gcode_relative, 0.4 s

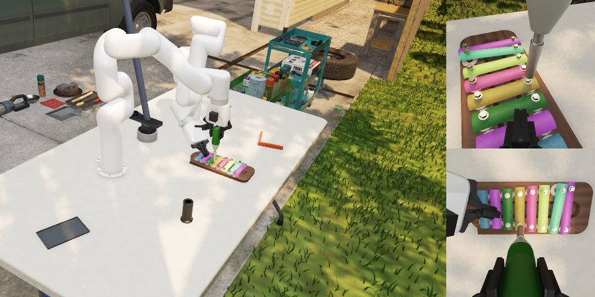R 401 -50 194, 1 8 -100, 100 4 1, 35. L 331 -3 49, 78 -26 -56, -31 -95 1, 0. Camera 1058 -1475 1010, -35 80 -49, 88 46 12

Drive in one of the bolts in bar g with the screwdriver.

T1 G91 G1 X-0.1 Y0.3 Z-4.8 A0.0 B0.5 C0.0 S25.6
T2 G91 G1 X0.0 Y0.0 Z0.0 A0.0 B0.0 C0.0 S0.7
